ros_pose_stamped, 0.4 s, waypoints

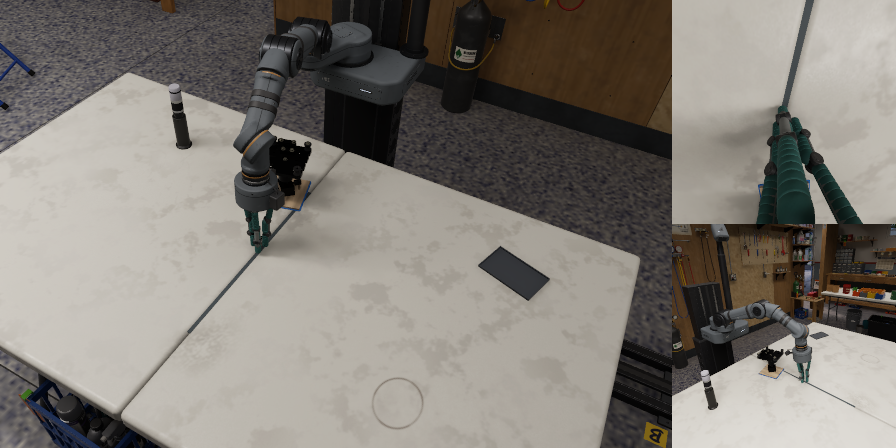R 713 71 15, 10 4 -99, 80 -60 6, 18. Base. Camera 1547 648 1098, -65 -29 -71, -44 90 4
pose: {position: {x: 0.7133, y: 0.0712, z: 0.0153}, orientation: {x: 0.892, y: 0.450, z: 0.052, w: 0.005}}
gripper: {position: 0.0182}
base: {forward: 0.0000, left: 0.0000, turn_left: 0.000}

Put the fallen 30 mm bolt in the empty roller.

pose: {position: {x: 0.7132, y: 0.0719, z: 0.0153}, orientation: {x: 0.892, y: 0.450, z: 0.052, w: 0.005}}
gripper: {position: 0.0003}
base: {forward: 0.0000, left: 0.0002, turn_left: 0.000}
